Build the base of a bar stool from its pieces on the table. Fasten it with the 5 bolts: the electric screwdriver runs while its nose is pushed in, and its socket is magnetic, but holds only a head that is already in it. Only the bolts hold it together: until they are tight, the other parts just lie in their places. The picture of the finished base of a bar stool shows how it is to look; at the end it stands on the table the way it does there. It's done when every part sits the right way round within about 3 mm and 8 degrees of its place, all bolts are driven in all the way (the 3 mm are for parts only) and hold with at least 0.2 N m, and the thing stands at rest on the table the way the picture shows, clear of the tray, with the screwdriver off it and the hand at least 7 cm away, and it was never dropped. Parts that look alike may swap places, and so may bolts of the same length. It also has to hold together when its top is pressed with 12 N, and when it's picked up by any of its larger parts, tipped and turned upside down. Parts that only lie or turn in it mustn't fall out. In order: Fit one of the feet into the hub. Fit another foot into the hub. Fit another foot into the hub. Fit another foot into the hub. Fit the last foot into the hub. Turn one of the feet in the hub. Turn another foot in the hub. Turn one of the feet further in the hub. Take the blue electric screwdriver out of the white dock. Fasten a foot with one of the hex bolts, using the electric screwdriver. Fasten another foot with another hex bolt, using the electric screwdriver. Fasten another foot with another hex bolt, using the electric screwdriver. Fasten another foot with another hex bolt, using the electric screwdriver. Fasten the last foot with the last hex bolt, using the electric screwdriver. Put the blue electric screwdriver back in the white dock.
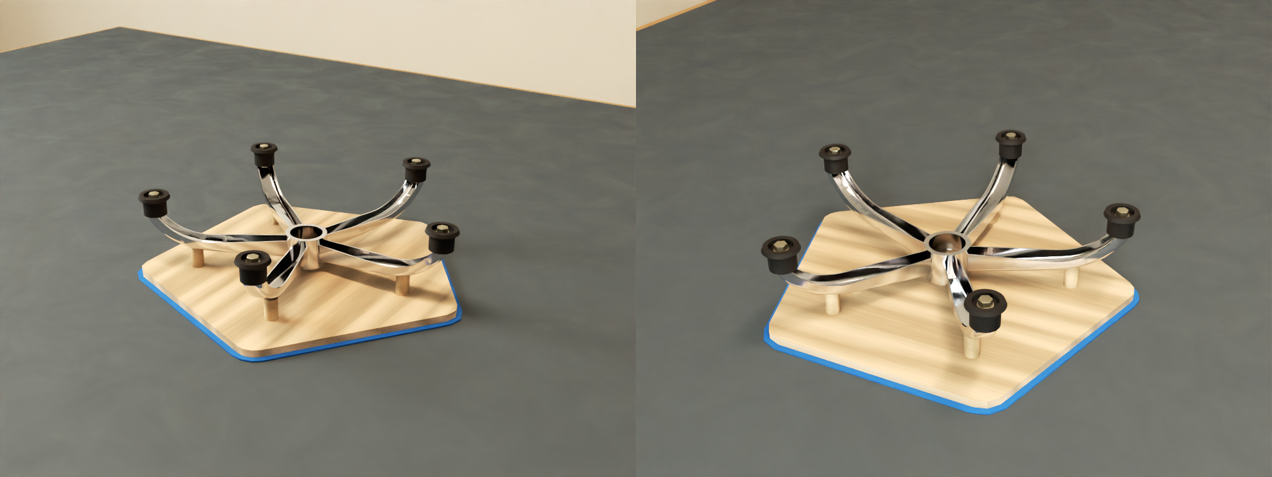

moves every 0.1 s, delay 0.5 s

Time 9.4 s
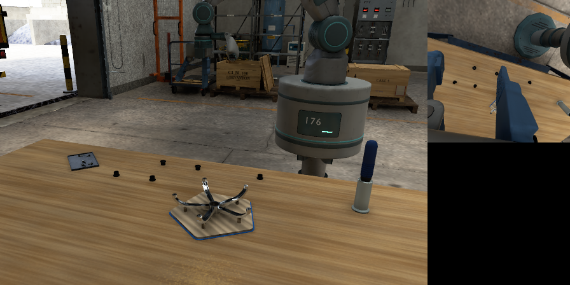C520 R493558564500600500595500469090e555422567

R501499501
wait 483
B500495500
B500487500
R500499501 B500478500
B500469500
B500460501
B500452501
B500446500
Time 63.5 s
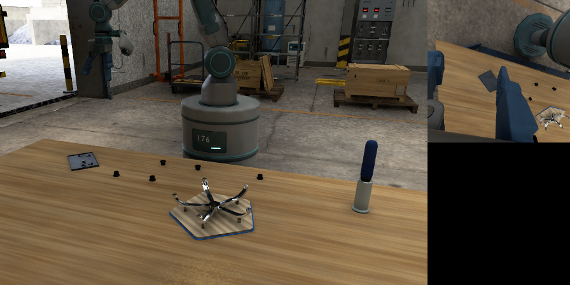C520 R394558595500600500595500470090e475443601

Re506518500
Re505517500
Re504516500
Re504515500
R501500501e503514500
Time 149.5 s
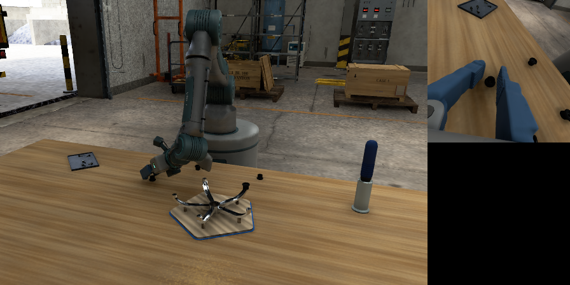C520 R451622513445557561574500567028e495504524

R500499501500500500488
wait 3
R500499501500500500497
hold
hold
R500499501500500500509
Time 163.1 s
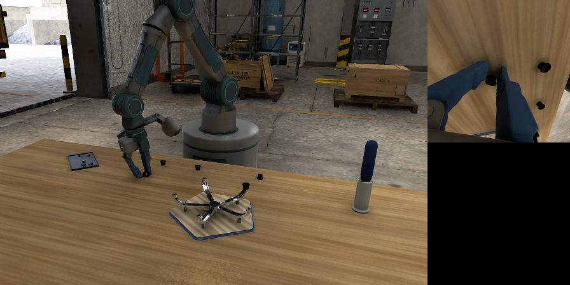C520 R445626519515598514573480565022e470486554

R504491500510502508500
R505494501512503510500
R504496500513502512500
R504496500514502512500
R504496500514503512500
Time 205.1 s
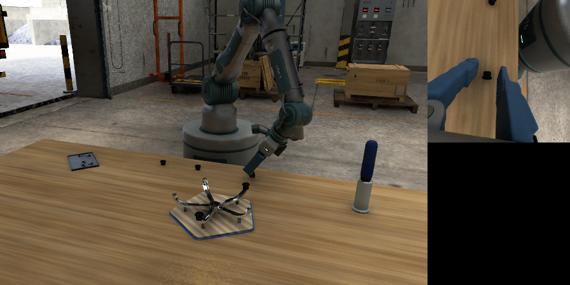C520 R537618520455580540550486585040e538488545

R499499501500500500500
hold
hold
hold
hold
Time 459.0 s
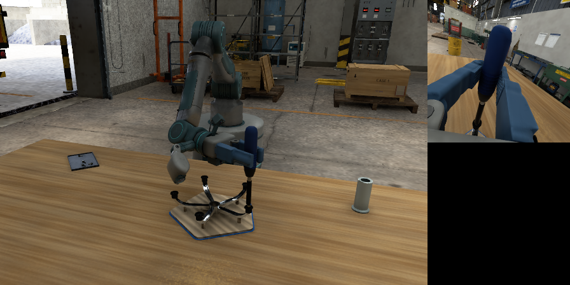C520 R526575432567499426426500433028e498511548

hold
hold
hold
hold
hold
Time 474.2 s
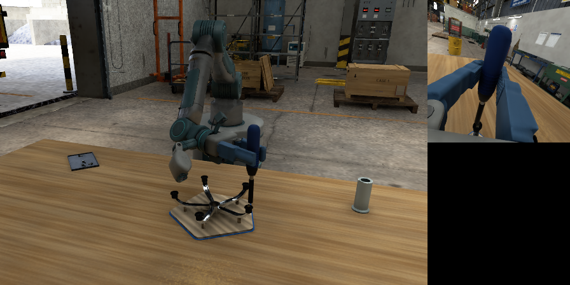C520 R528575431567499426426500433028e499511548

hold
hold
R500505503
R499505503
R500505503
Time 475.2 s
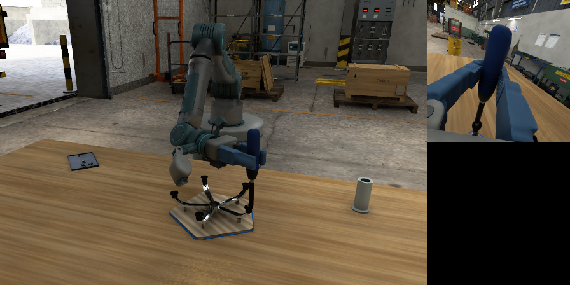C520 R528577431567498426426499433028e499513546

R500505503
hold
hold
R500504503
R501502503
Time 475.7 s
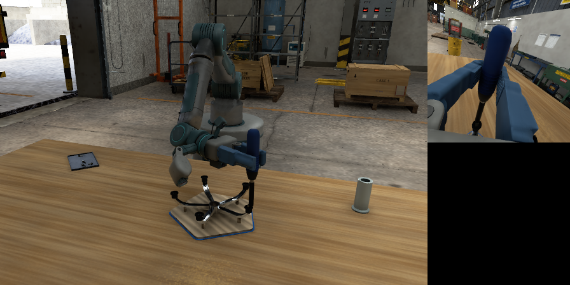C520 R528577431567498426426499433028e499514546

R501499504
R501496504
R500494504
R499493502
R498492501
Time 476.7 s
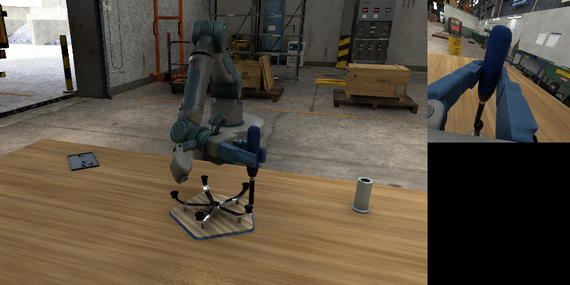C520 R528576432567499426426500433028e499511548

hold
hold
hold
hold
hold
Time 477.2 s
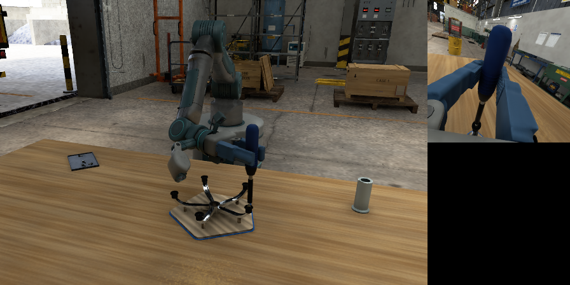C520 R527575431567499426426500433028e499511548

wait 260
R500498502500501500500
R500498502500503500500
R499498501500506500500
R498498500500509500500
R497498501501511500500
R497498501501513500500
R496499501501514500500
R497499501501513500500
R497499502501511500500
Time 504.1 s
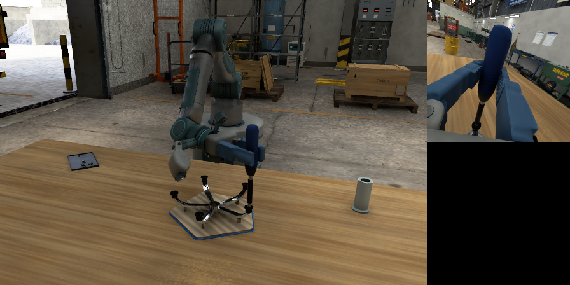C520 R527575431564499423423500436028e500510549

R498498502501507500500
R498498501500504500500
hold
hold
hold
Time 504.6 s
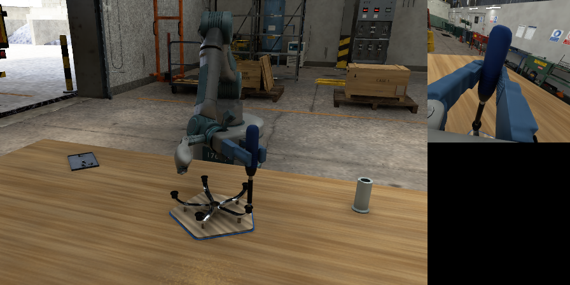C520 R525575431544500410410501456028e506504552

hold
hold
hold
hold
hold
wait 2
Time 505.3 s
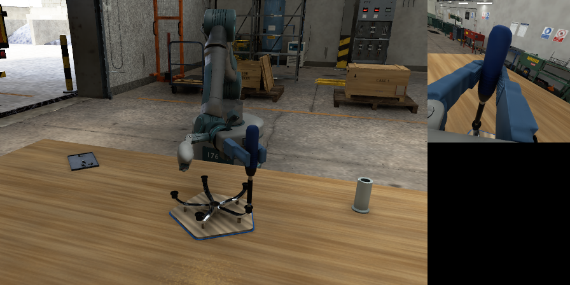C520 R524575431538501407407501462028e508502553

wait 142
R500499501
hold
R500500501
R499500501
R499500501
hold
hold
hold
hold
hold
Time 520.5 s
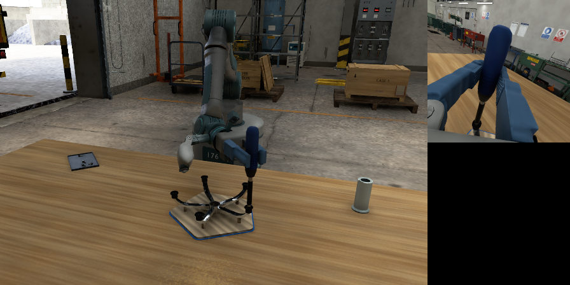C520 R524576431538501407407501462028e508503552

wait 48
R500499501
R499501501
R499503501
R499505501
R500507501
hold
hold
R501505502
hold
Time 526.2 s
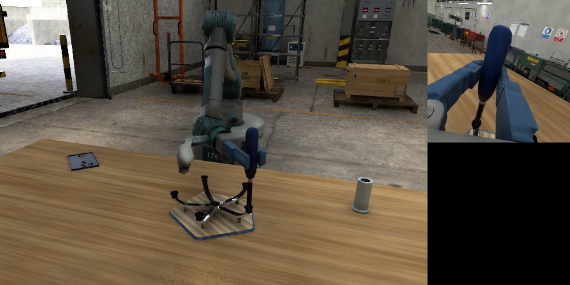C520 R524577431538501407407501462028e508504552

R501506501
hold
hold
R500504501
R500505501
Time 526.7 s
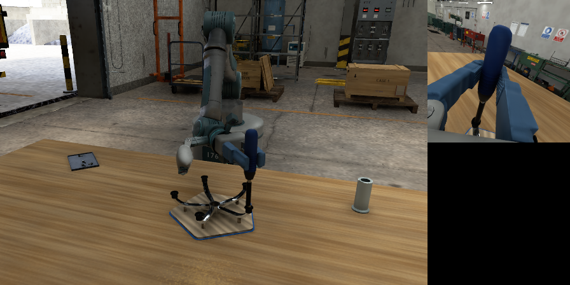C520 R524578431538501407407501462028e507504551

hold
R501505501
R501505501
hold
R500506501
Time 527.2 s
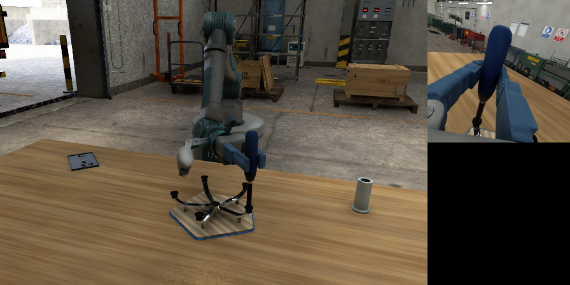C520 R524579430538501407407501462028e507505551

hold
hold
hold
hold
R501506502
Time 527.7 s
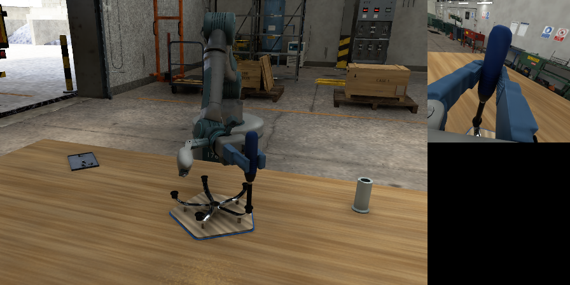C520 R524579430538501407407501462028e507505550

hold
hold
hold
hold
R500506501
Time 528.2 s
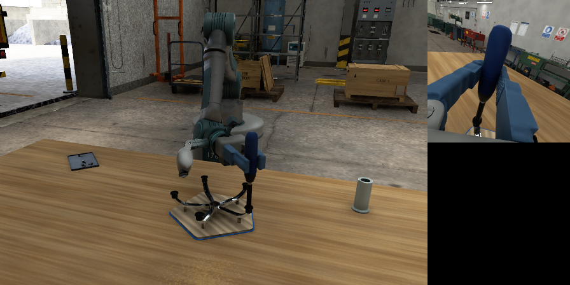C520 R524579430538501407407501462028e507505550

hold
hold
hold
hold
hold
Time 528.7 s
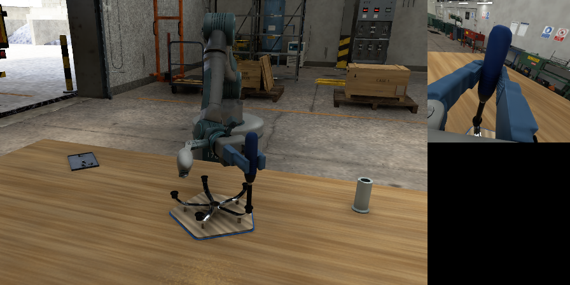C520 R524580430538501407407501462028e507506550

hold
hold
hold
hold
hold
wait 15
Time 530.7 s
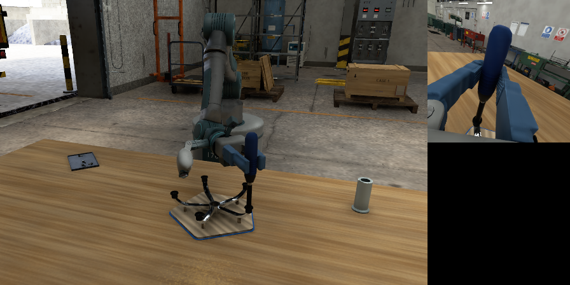C520 R524580430538501407407501462028e507506550

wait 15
R500504501
R500502502
R500499502
R500496502
R499493502
R499492502
R497488502
R495487500
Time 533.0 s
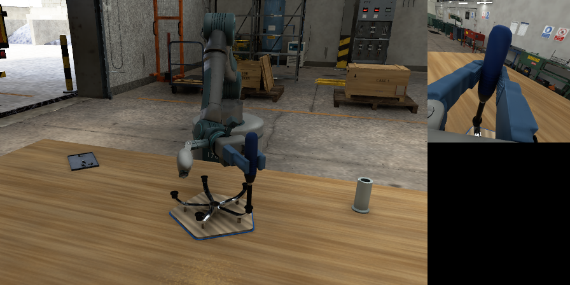C520 R524579430538501407407501462028e507505550

R494492499
R494495498
R495496500
hold
hold
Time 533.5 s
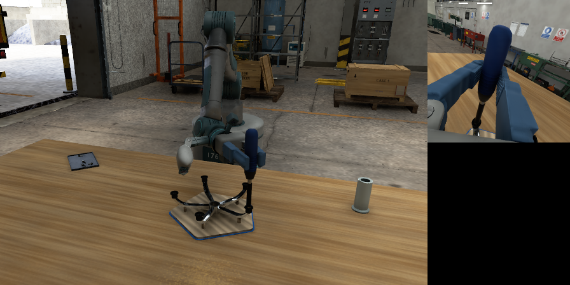C520 R524576430538501407407501462028e507503552

hold
hold
hold
hold
hold
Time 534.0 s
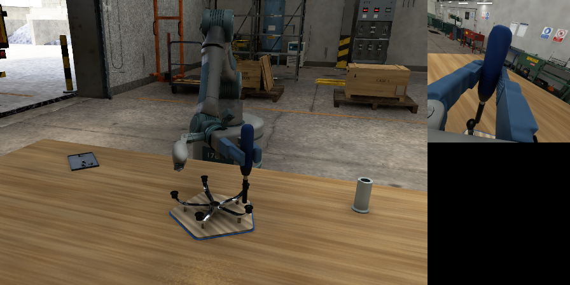C520 R521574430538501407407501462028e506503553

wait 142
R498498503
R496498505501499501500
R490499510503498504500
R484501515504497506500
R478502520504496508500
R475503523506494509500
R472504526507494510500
R471507527507494511500
R471508528506494511500
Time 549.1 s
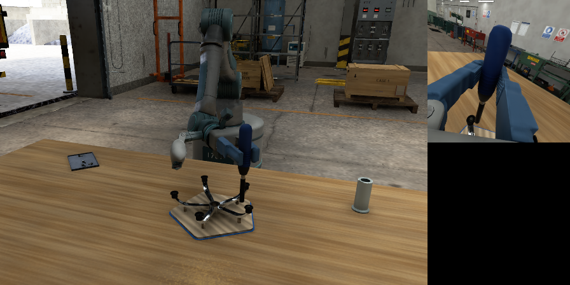C520 R519575431539504408408499461028e505501554

R471507528507494511500
R471506529507494511500
R472508530507494511500
R471511531507494510500
R471511532507494510500
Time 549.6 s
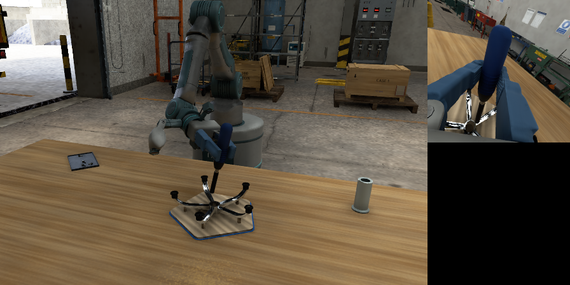C520 R506578444545521413413487452028e496495562

R470511532507494511500
R469511532507493512500
R469513532507493511500
R470513532507494511500
R470514533507494511500
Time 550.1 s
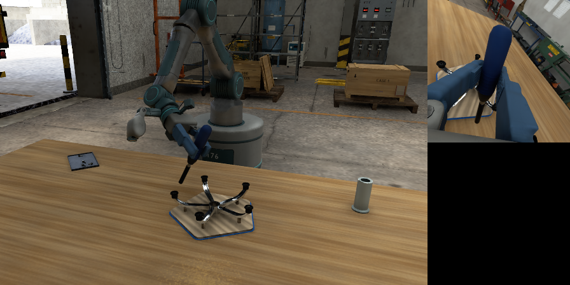C520 R490584460548540422423477440028e488490571

R469515533507494511500
R467515533507494511500
R466515534507494511500
R466514534507494511500
R467514534507494512500
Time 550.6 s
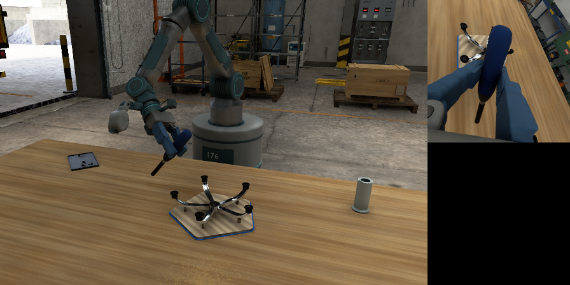C520 R473591477547559434436471429028e482488578

R468514535507494512500
R468515536507494511500
R467516537507494511500
R466518537507494511500
R468518535507495511500
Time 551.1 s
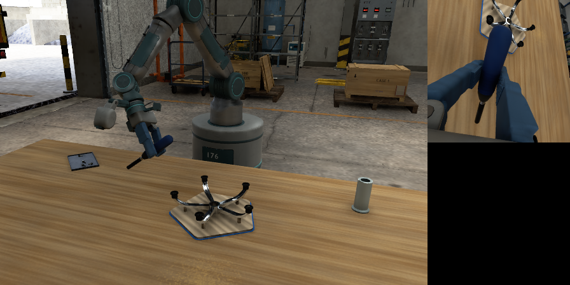C520 R455600495540575447451469419028e476488583

R472518531506495509500
R479517523505496507500
R486517515503498505500
R493513507502499503500
R499507503
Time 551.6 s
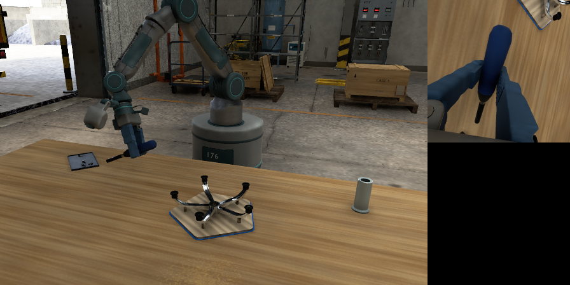C520 R437609514529587461467470410028e470488587

hold
R501499501
R501498501
hold
hold
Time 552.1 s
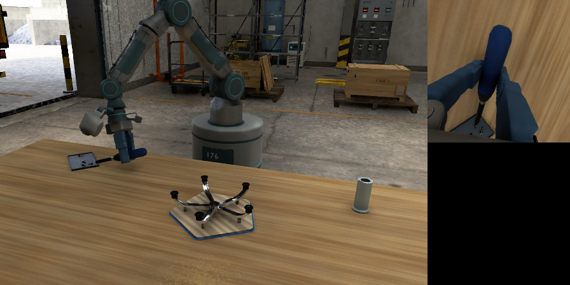C520 R426619525521593468476474407028e465491588

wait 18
R500499501
R499499502500499500500
R498500503
R498500503500499500500
R498501503500498500500
R498500503
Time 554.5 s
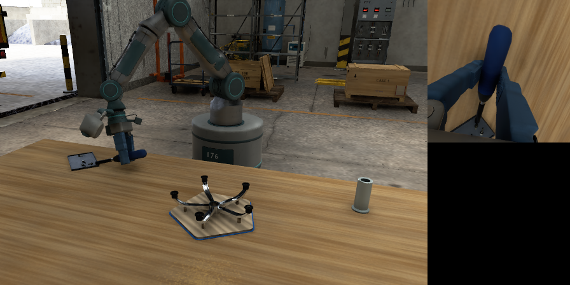C520 R426619525521593469476474407028e465492588

R498500502
R499499501
R499499501
R499498501
R499498501
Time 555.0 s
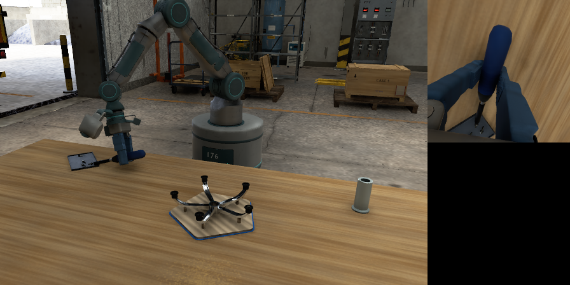C520 R424620526520593470479474406028e464492588

hold
R501499501
R501499501
hold
hold
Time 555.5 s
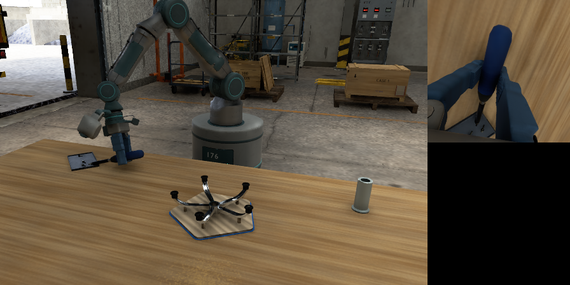C520 R423620527521593470479474406028e463493588

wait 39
R501498500
R500498500
hold
R500499500
R500499500
hold
hold
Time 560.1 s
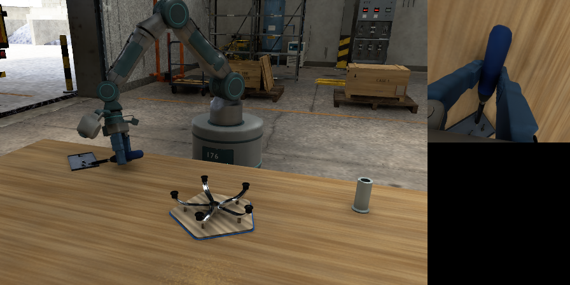C520 R423621527521593470478474406028e463493588

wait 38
R500498501
R499497501500500497500
R499495501499500496500
R499495501499500495500
R499495501499500495500
R499495501499500496500
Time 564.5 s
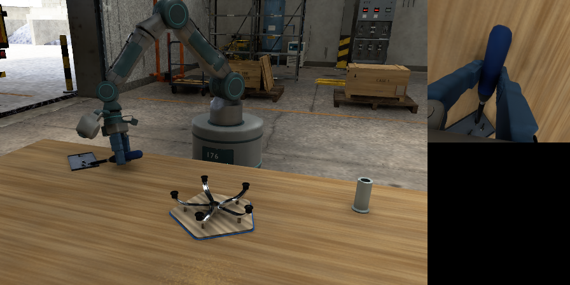C520 R422621526520593470479474406028e462493588

R499494502499500495500
R498494502499500495500
R498495501499500496500
R499495500500500496500
R499495500500500496500
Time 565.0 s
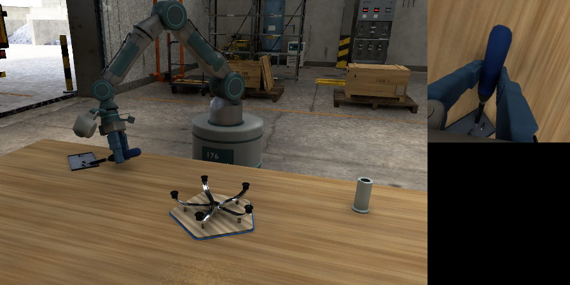C520 R421619527525592469477474406028e460494588

R499495501499500496500
R499496501499500497500
hold
hold
hold
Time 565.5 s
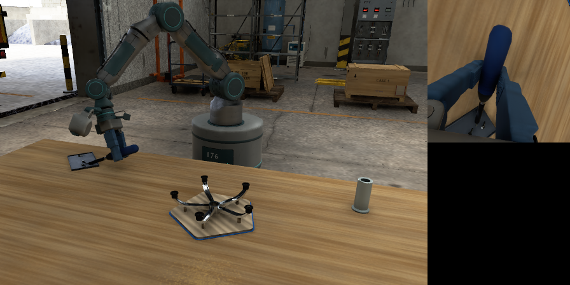C520 R420617527531590468476475406028e458496589

R502498501
hold
hold
hold
R501498500500500499500
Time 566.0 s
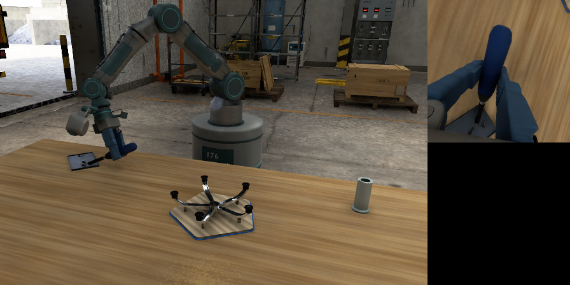C520 R419616527534588468475476406028e457497589

hold
hold
hold
hold
hold
hold
